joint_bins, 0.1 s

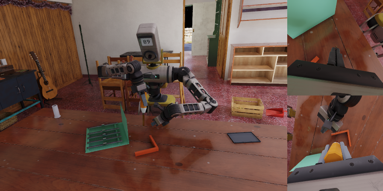R joints 108 9 -86 71 -68 92 124, 465 40 1008, -3 20 -98, 85 51 8, 33. L joints 52 38 -53 98 -73 86 -68, 383 66 830, -35 -66 -67, -88 47 1, 2. Torso joints 303. Base. Camera 1347 304 1417, -89 -27 -37, -26 96 -6

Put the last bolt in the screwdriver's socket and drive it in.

127 135 132 143 134 130 126 52 120 119 133 113 144 129 114 0 128 128 128 128
